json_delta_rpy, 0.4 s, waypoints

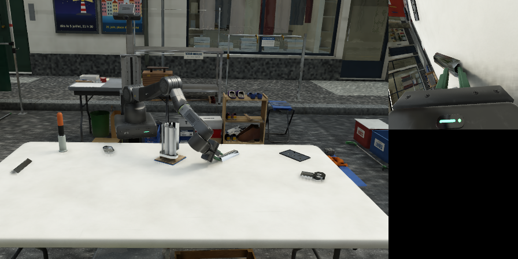R 630 395 785, -43 70 -57, 30 -48 -82, 22. Base. Camera 2321 -213 1518, -92 25 -31, 26 97 2

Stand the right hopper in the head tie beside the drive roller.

{"arm": {"position": {"x": -3.3, "y": 4.5, "z": 0.3}, "rotation": {"roll": -0.1, "pitch": 0.1, "yaw": -0.4}}, "base": {"forward": 0.0, "left": 0.1, "turn_left": 0.0}}
